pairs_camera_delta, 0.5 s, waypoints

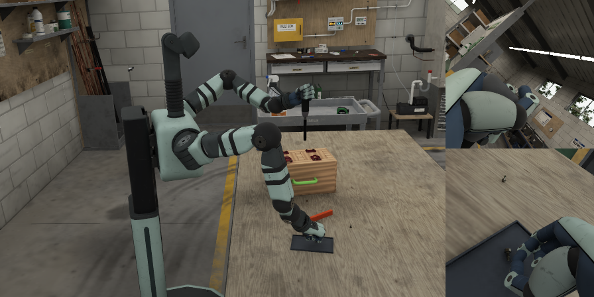R 323 327 1598, 3 74 68, 100 -6 2, 0, tips 14 36 90, 16 43 91, 5 38 53, -8 36 47. L 323 -215 1664, 10 3 -99, -94 33 -8, 0, tips 33 -54 86, 16 -30 64, 5 -28 61, -8 -26 55. Base. Camera 892, -5 -94 -34

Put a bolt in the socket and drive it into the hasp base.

R: position x=+0 y=+0 z=+0 rotation rx=+0.0 ry=-1.4 rz=-0.5 thumb thumb_x=+1 thumb_y=+6 thumb_z=-4 index index_x=+1 index_y=-6 index_z=-3 ring ring_x=+0 ring_y=+0 ring_z=+0 | L: position x=+0 y=-1 z=+0 rotation rx=+0.3 ry=-0.1 rz=+0.0 thumb thumb_x=-4 thumb_y=-10 thumb_z=-6 index index_x=+1 index_y=-6 index_z=-22 middle middle_x=+0 middle_y=-10 middle_z=-17 ring ring_x=+1 ring_y=-11 ring_z=-15 | base forward=+0 left=+0 turn_left=+0.0
